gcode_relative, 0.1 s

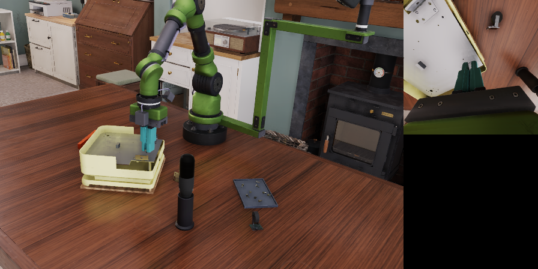R 388 113 882, 4 1 -100, -29 96 0, 6. Camera 1057 870 1362, -70 -59 -40, -66 75 5

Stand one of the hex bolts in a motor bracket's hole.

G91 G1 X-0.9 Y0.5 Z-1.0 A0.0 B0.0 C0.0 S0.0
